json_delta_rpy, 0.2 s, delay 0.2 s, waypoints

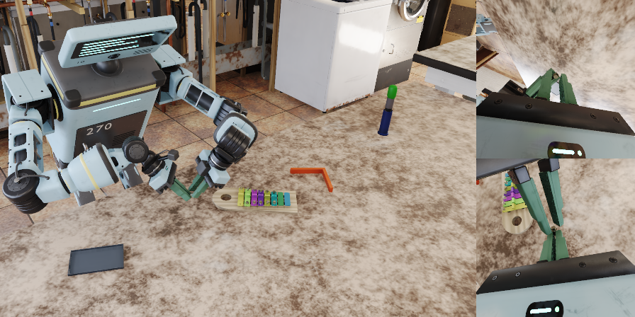R 558 24 119, 43 51 -74, 77 -64 0, 4. L 573 44 136, -35 -42 -83, 94 -16 -31, 16. Base. Camera 1482 -535 915, -66 54 -53, 62 78 3

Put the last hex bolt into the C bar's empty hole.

{"right": {"position": {"x": 0.1, "y": 0.3, "z": -0.8}, "rotation": {"roll": 0.0, "pitch": 0.3, "yaw": -0.2}, "grip": 0.00}, "left": {"position": {"x": -1.0, "y": -0.6, "z": -2.5}, "rotation": {"roll": 0.0, "pitch": 0.0, "yaw": 0.1}}, "base": {"forward": 0.0, "left": 0.7, "turn_left": 0.0}}
